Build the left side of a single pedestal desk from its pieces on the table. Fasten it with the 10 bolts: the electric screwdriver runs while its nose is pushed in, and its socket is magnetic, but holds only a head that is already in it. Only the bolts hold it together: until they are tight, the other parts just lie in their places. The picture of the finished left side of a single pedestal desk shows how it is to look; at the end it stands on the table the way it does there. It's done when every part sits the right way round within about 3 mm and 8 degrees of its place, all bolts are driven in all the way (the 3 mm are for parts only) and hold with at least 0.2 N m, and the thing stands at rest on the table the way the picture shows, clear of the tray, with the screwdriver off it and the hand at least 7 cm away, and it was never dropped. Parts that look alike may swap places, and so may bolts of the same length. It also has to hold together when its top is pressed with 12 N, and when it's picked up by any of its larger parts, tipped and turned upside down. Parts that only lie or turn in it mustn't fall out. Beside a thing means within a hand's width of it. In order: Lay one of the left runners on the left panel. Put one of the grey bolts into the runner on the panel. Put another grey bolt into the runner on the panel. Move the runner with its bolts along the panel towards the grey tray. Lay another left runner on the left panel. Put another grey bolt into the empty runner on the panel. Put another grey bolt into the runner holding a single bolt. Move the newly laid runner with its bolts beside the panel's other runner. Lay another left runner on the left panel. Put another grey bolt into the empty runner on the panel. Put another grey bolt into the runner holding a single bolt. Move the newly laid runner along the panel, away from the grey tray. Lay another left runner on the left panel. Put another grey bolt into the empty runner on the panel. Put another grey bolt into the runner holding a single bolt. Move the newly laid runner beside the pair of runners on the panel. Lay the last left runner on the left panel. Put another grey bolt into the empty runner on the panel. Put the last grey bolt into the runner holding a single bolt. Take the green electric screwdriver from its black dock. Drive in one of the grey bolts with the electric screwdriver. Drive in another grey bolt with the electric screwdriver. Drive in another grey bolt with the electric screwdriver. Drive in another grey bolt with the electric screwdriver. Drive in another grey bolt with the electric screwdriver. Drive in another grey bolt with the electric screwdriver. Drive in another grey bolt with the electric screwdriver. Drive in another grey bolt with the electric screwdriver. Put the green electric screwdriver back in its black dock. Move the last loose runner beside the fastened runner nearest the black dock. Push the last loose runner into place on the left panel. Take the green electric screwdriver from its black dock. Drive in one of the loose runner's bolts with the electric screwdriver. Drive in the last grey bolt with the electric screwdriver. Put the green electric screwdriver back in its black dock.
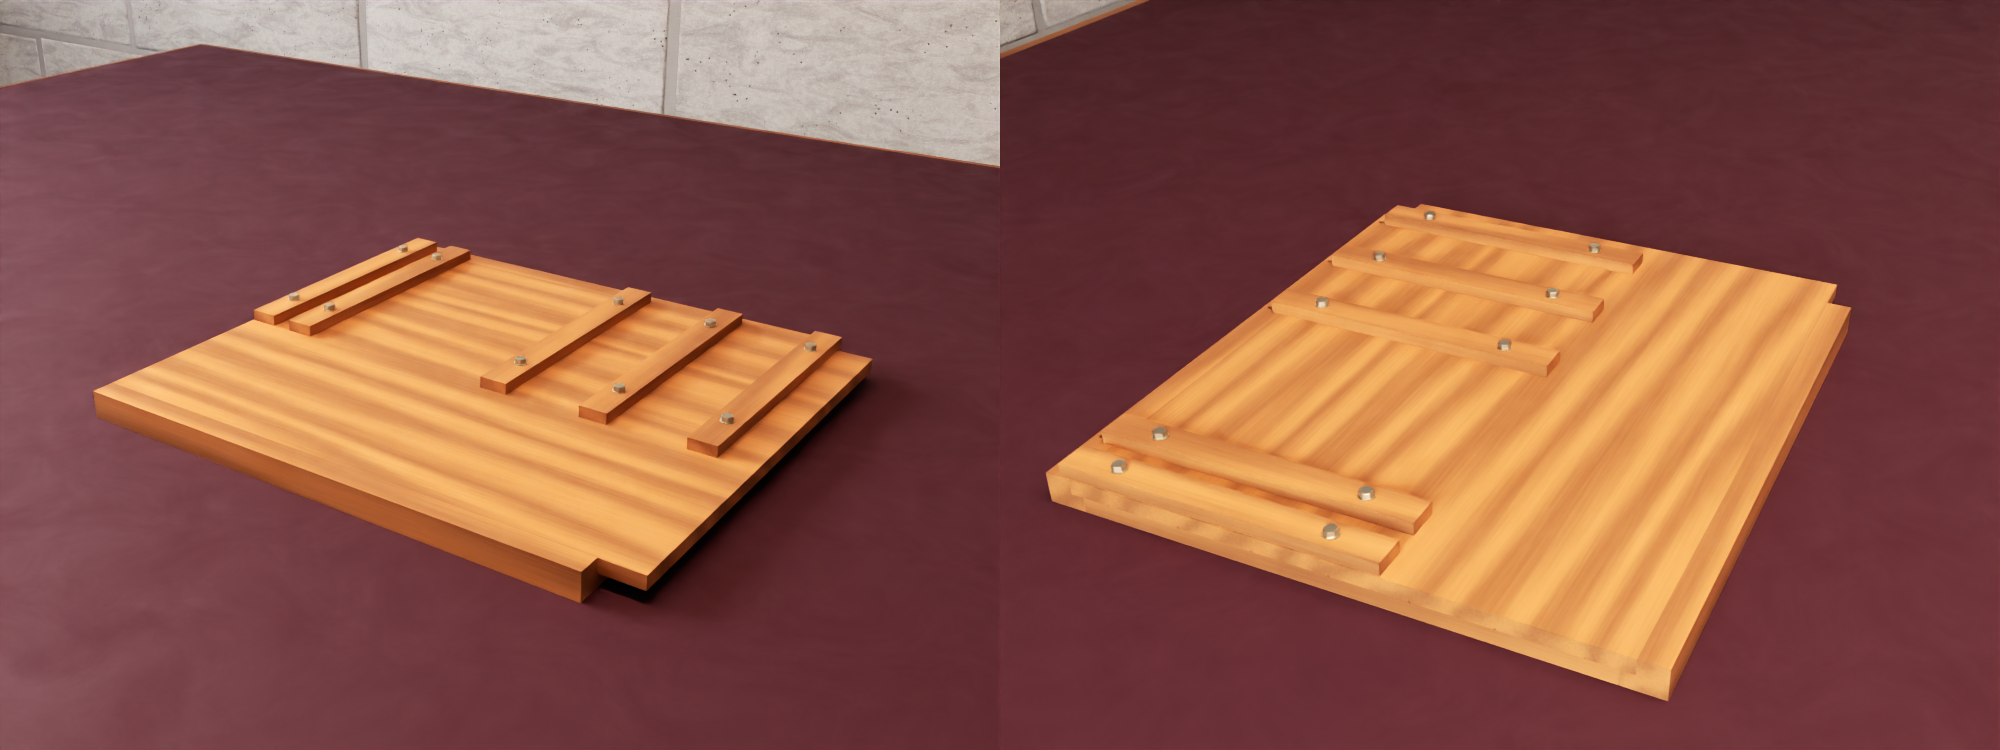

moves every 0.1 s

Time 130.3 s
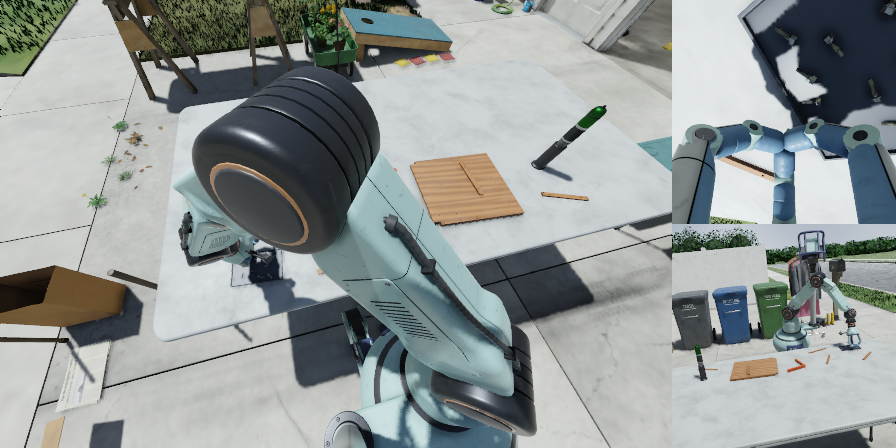C562 R431658311494593535422518440000t500492631i507504633m493505632e490534276 E486562

R502495501500501500500
R506491503
R515489506499503500500
R524488510499505500500i496498496
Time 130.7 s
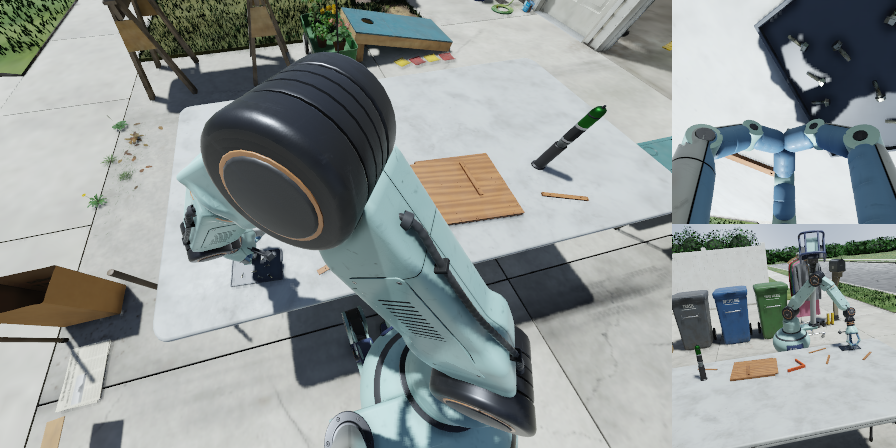C562 R435654313495594535420517442000t500492631i507504633m493505632e494531276 E486562

R534491515499507500500
R543495519498509500500
R548497520498510500500
R549498521498510500500
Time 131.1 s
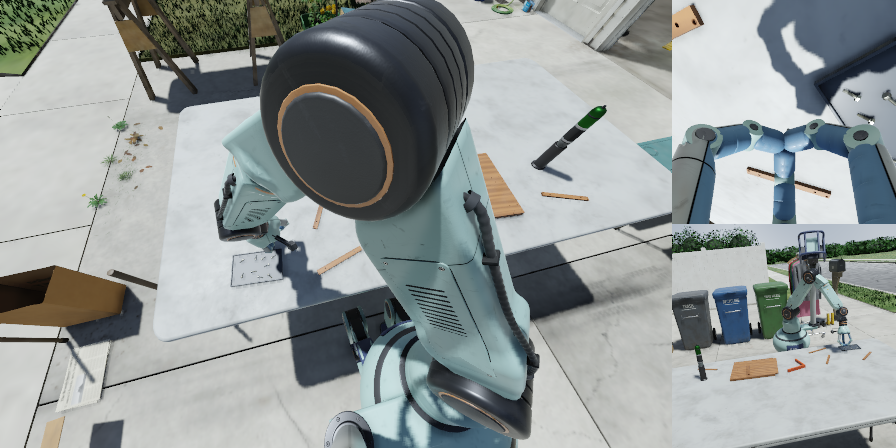C562 R453652320499594533413515452000t500493631i507504632m493505632e504525279 E486562

R550498522498510500500
R551498522499511500500m503499499
R550499522499511500500i495498496
R550499522499510499500
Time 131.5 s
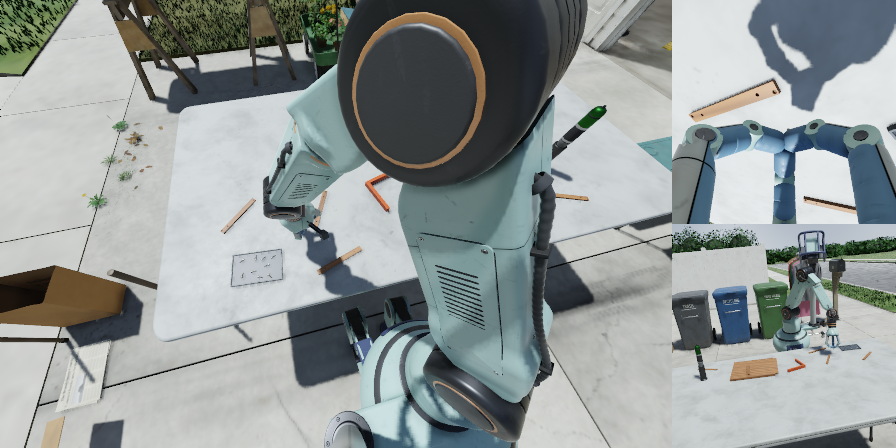C562 R475651330503595530407513466000t500493631i507504632m493505632e515521282 E486562

R549499522499510499500
R549499522499510499500
R548498523499510499500
R548498523499511499500
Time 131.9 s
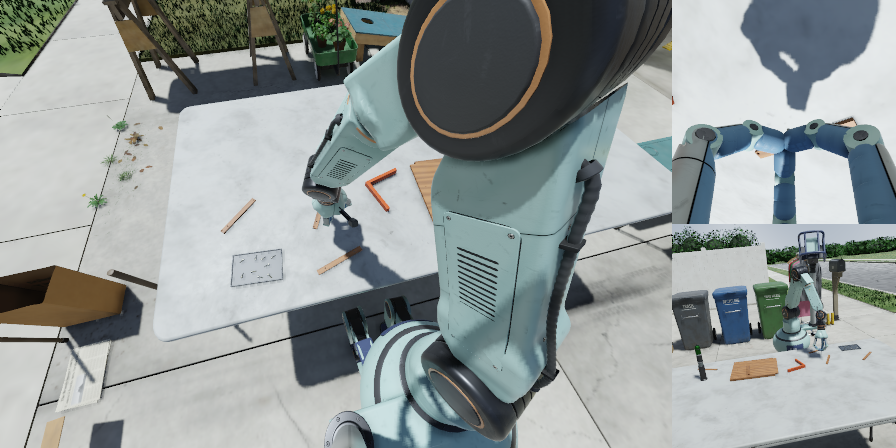C562 R497650340507596528403513480000t500493631i507504632m493505632e524519285 E486562

R549499523500511499500
R550499522500510499500
R550499521500510499500
R549499521500511499500
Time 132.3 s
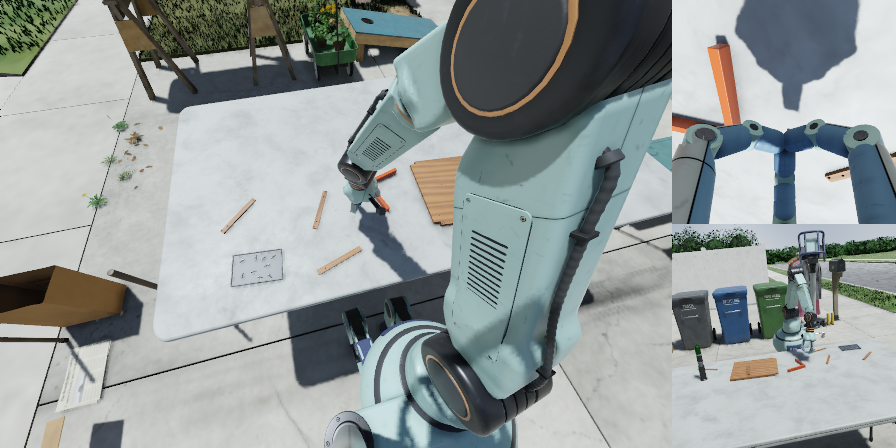C562 R519650349512596525401513496000t500493631i507504632m493505632e532519288 E486562

R549499522500511499500
R550498522500510499500
R551498522500510498500i495498495
R550499522501510498500
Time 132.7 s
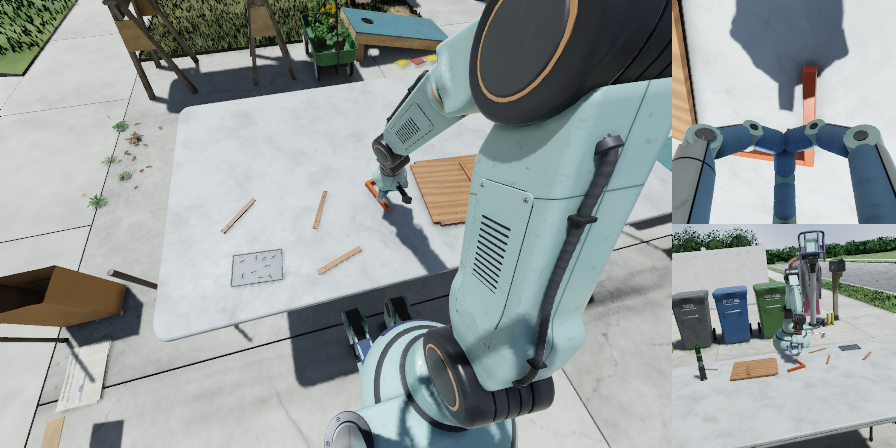C562 R541650359517596522402514512000t500493631i507504632m493505632e539521292 E486562

R549499523501510499500t500501500
R551499523501511499500
R551499523501511498500
R550499522501510498500
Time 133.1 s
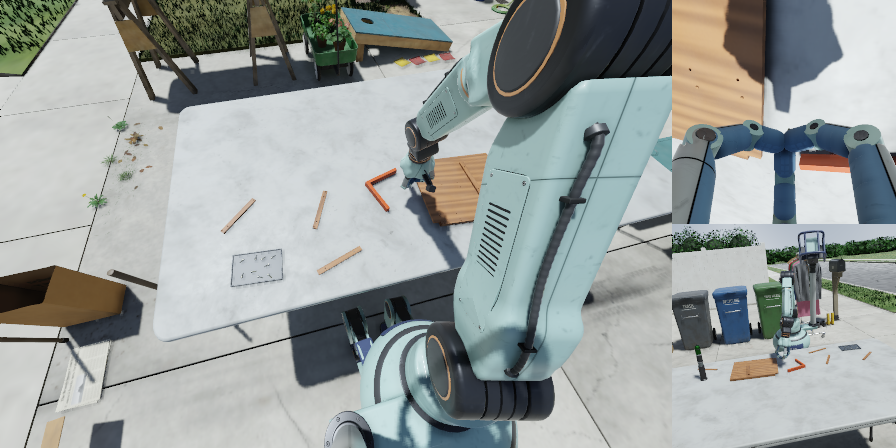C562 R564649369521596520405515528000t500493631i507504632m493505632e546524299 E486562

R550498522501510498500
R550498522501510498500
R548500523501510498500
R548501523502510498500
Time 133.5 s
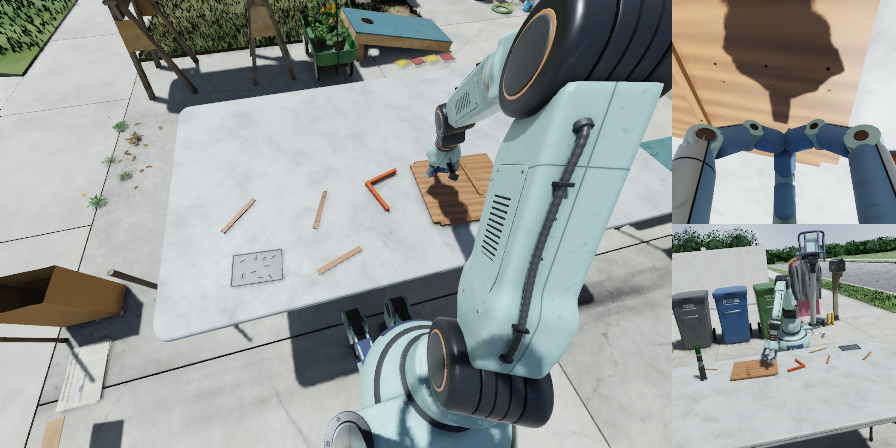C562 R586649378526595517411517542000t500493631i507504632m493505632e555531305 E486562

R550500523502510498500
R548500521502510498500
R543502519502509498500
R537505516501508498500m502499500
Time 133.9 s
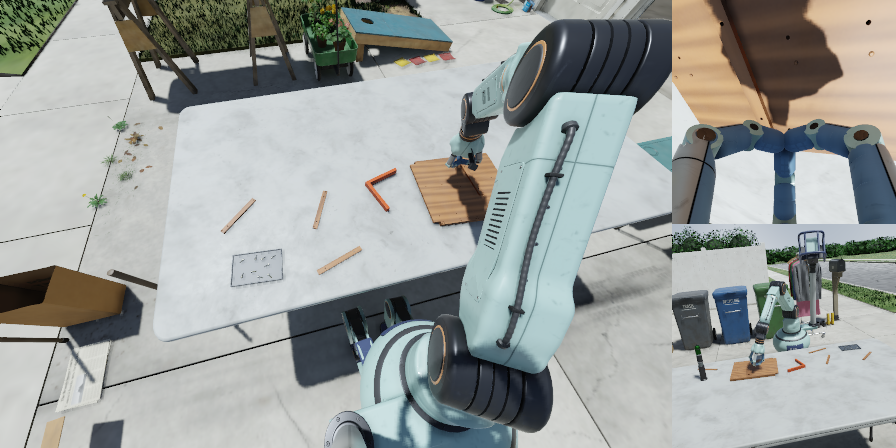C562 R607649388530594515418517555000t500493631i507504632m493505632e564540312 E486562

R528507512501506498500
R519507508501504499500
R508507504
R502506501
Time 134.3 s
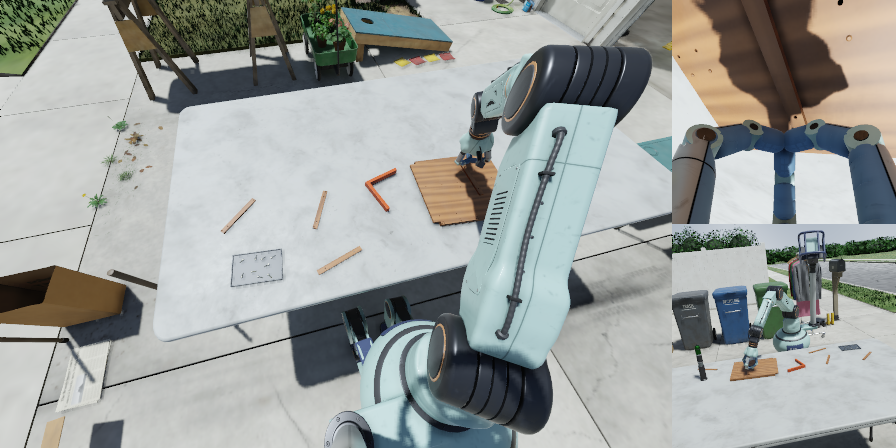C562 R616652391532594514423518561000t500492632i507504632m493505633e569546316 E486562

R500503500501500499500m503499498
R500501500
hold
hold
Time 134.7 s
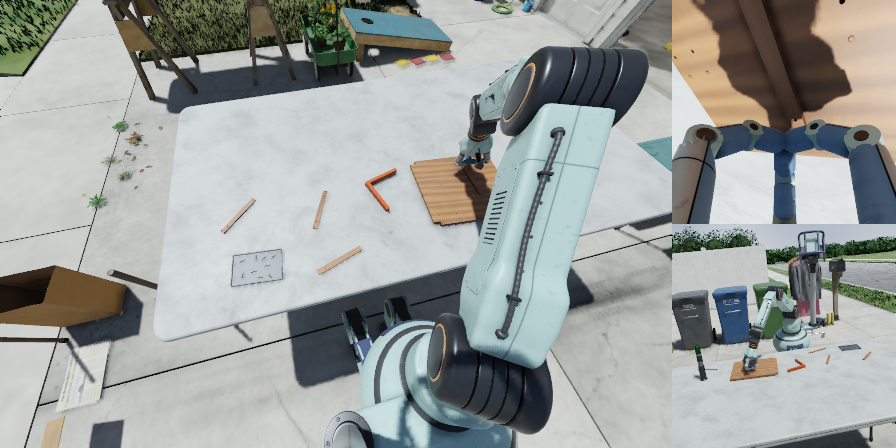C562 R616653391533593514423518561000t500492632i507504632m493505633e568546316 E486562

hold
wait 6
R500497500
R499493500
R495487498499499500500
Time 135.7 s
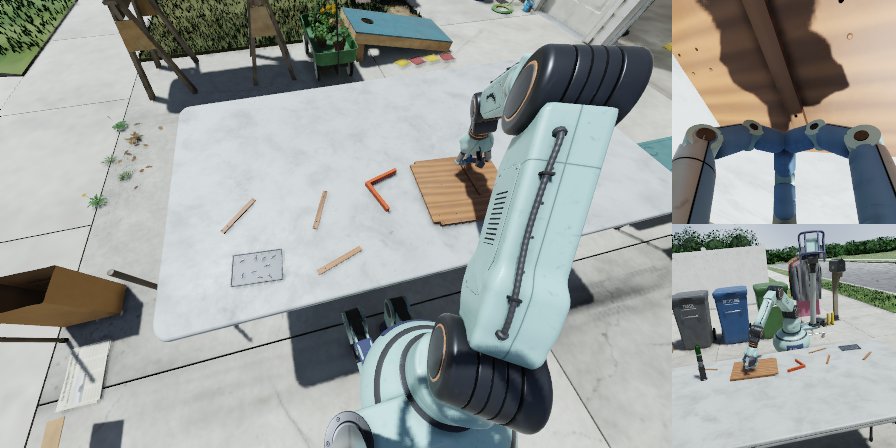C562 R616651391533593514423518561000t500492632i507504632m493505633e568545315 E486562

R487484495498497501500
R472489489496495501500
R459496484494493501500
R453501482493491501500
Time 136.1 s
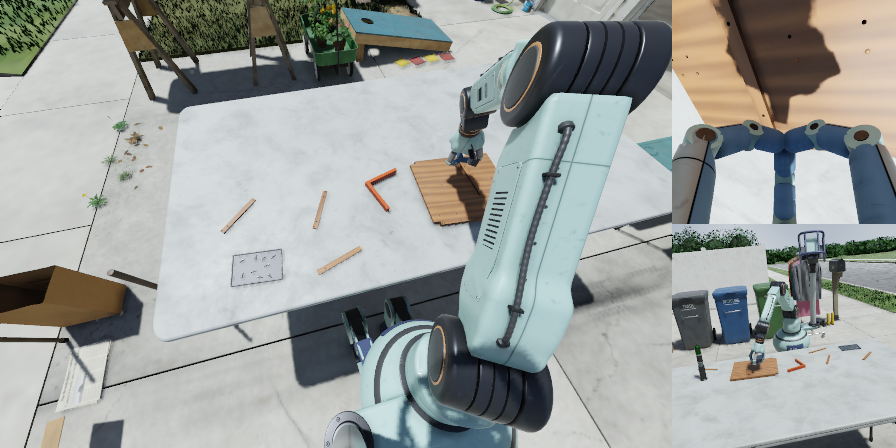C562 R602647386531595511417521552000t500492632i507504632m493505633e562539312 E486562

R452503482493491501500
R452502482493491501500
R451502480493491502500
R451502481493491502500
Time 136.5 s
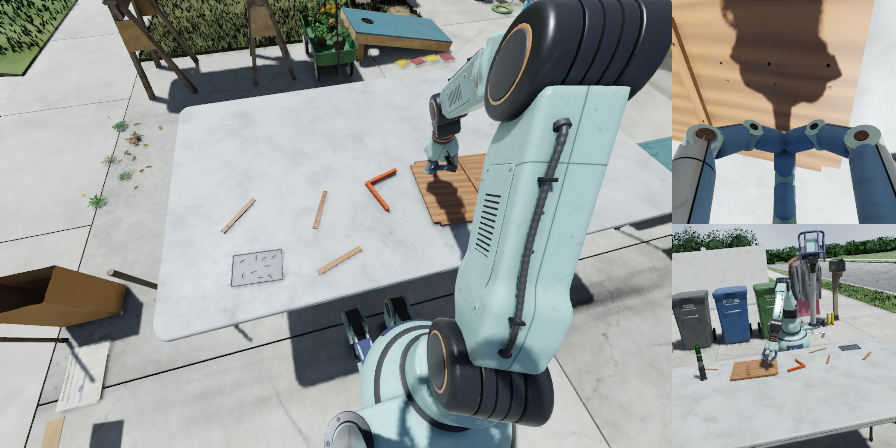C562 R581648377528596506411524538000t500492632i507504632m493505633e553533308 E486562

R451502482493491503500
R451502482493491503500
R453502481494492502500
R451502481494491503500
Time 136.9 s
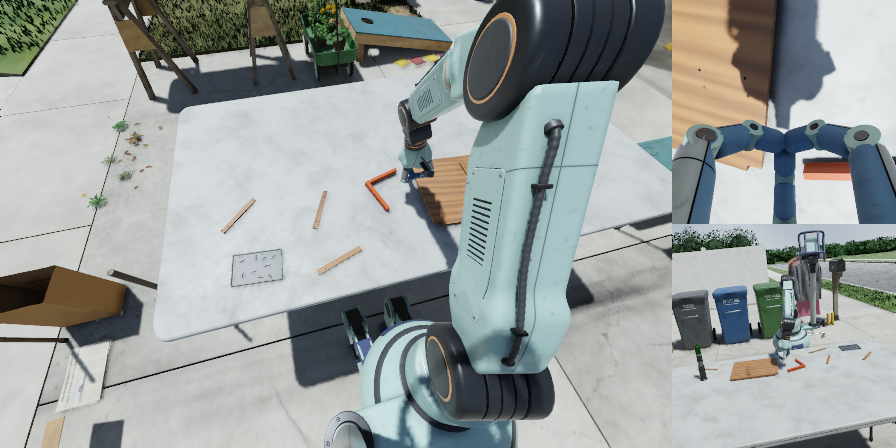C562 R559649369525597501406524523000t500492632i507504632m493505633e545530305 E486562

R451502481493491503500
R452502482493491503500
R452502482494491503500
R451502481494491504500
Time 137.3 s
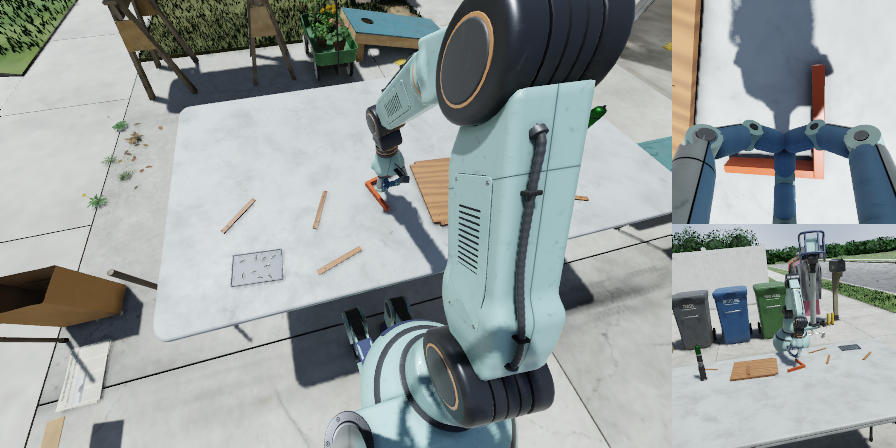C562 R537650361522597495403522507000t500492632i506504632m493505633e537529302 E486562

R451503481494491504500
R452503481494491503500i495497495
R452502481494491504500
R452502482494491504500
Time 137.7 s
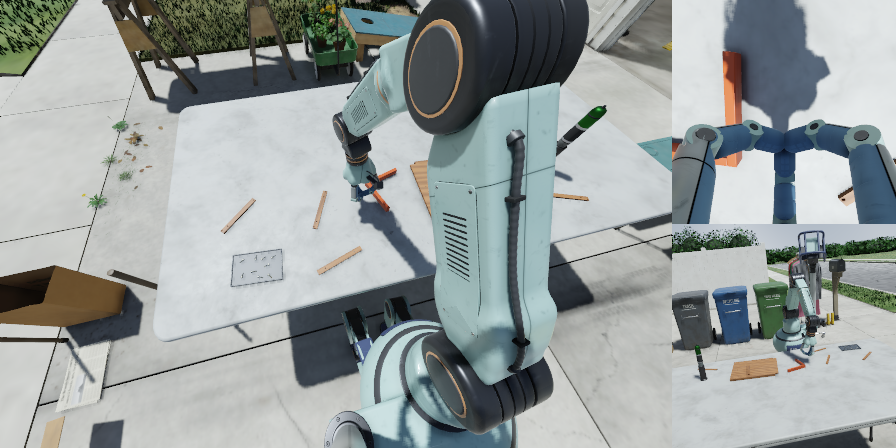C562 R516651352518598489402517492000t500492632i507504632m493505633e529529301 E486562

R452502483495491504500
R450502482495491504500
R450502481494491504500
R451503480494491505500
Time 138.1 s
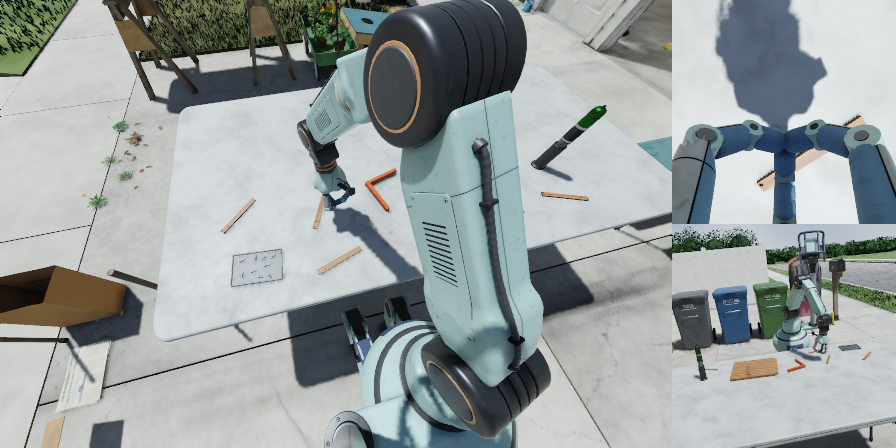C562 R494652344515597484403511477000t500492632i506504632m493505633e520532300 E486562

R452502482495491505500
R452502482495491505500
R451502482495491505500
R452503482495491505500
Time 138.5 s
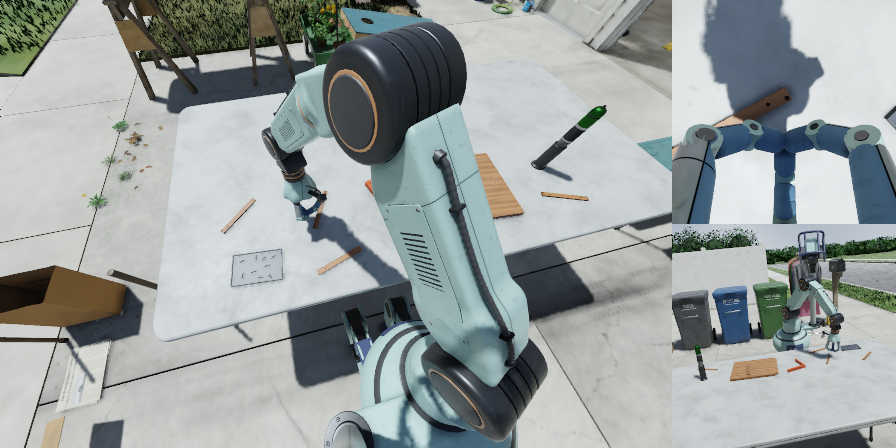C562 R472653335512597478407503463000t500492632i506504632m493505633e510536299 E486562

R453503482495491505500
R451503482495491505500
R452503482495491505500
R452503481496491506500
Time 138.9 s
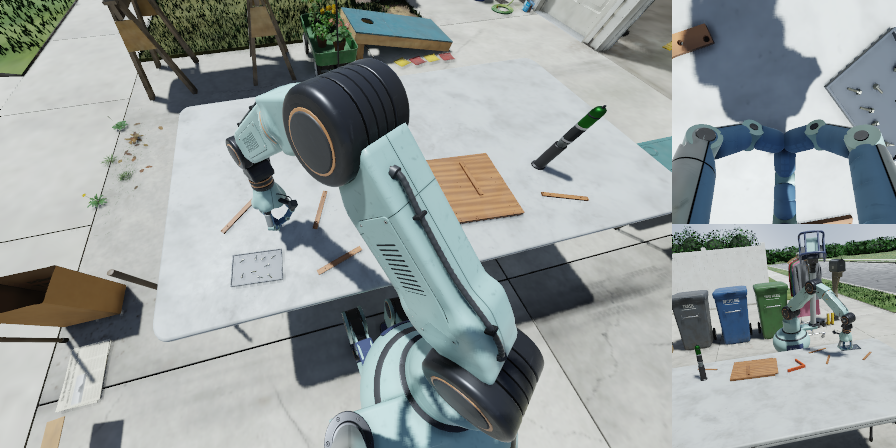C562 R451654327509596473414494450000t500492632i506504632m493505633e500542298 E486562

R452503482496491506500
R454503483496492505500
R460506485496493505500
R474513490497495504500m504499497
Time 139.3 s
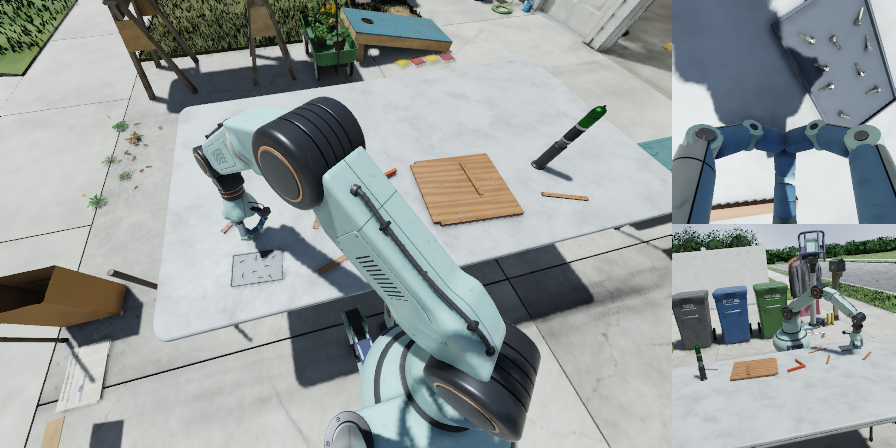C562 R432656320506595468421485441000t500492632i506504632m493505633e490551296 E486562

R490518496
R497516501
R499510503
R500507503
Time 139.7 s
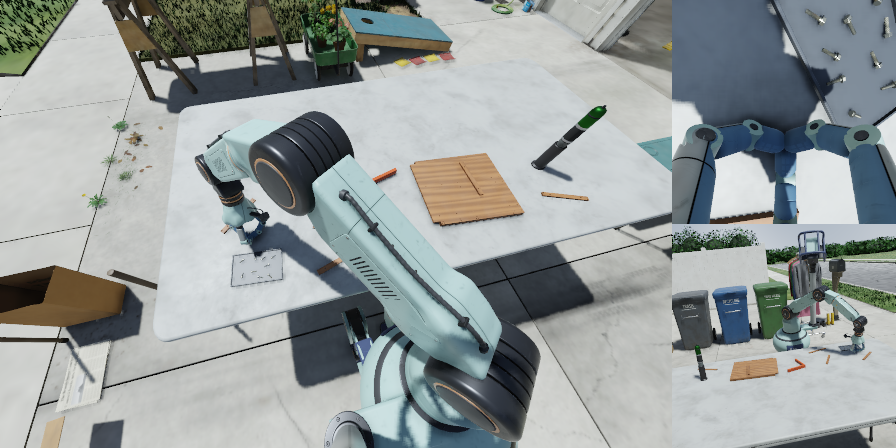C562 R430662320505594468421484440000t500492632i506504632m493506632e487556297 E486562

R500505502
R500503501m503498498
hold
hold
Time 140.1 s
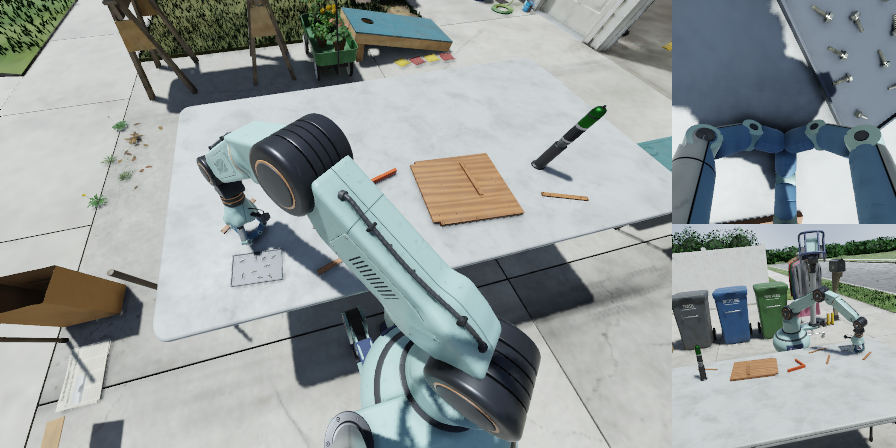C562 R430663320505594468421484440000t500492631i506504632m493506633e487557298 E486562

hold
hold
Rm503498497
hold
hold
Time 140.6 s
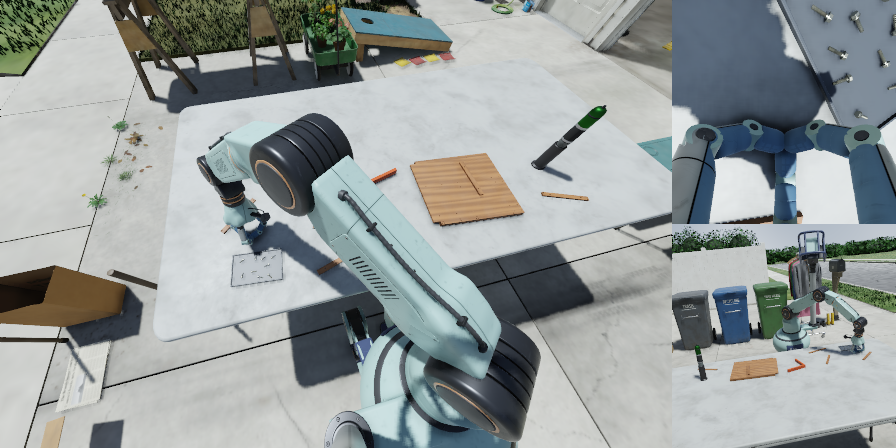C562 R430663320505594468421484440000t500492631i506504632m493506633e487557298 E486562

Rt500504498i491495492m508495494
Rt500510494i484491485m515491487
Rt501515488i478488476m521487477
Ri479487478m522487477
